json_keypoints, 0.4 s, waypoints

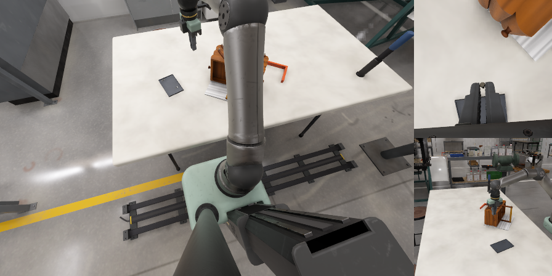R 660 9 192, 1 -3 -100, -98 -22 0, 6. Base. Camera -11 134 626, 39 -11 -91, -28 -96 0
{"arm": {"points": [659.0, 13.5, 311.9, 672.4, 12.2, 192.0, 647.1, 6.5, 192.0]}, "base": [0.0, 0.0, 0.000]}

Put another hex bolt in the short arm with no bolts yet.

{"arm": {"points": [640.0, -45.4, 325.1, 659.2, -100.3, 219.7, 639.5, -103.7, 219.7]}, "base": [0.0, -0.2, 0.000]}
